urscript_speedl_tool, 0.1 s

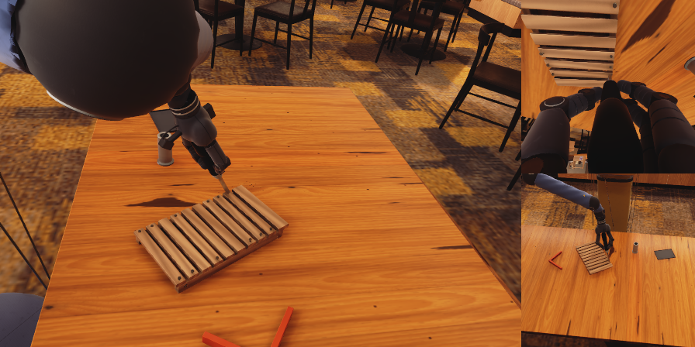R -53 561 801, 31 91 27, -64 -1 77, 16, tips 0 -19 175, 15 23 178, -15 15 176. Base. Camera 708, 6 58 81, 100 -10 0

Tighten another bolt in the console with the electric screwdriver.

speedl(in_tool([-0.052, -0.004, -0.048, 0.06, 0.28, -0.03]), a=5)
rq_move(255)
set_thumb([0.000, 0.000, 0.000])
set_index([0.000, 0.000, 0.000])
set_middle([0.000, 0.000, 0.000])
set_base([0.000, 0.000, 0.00])
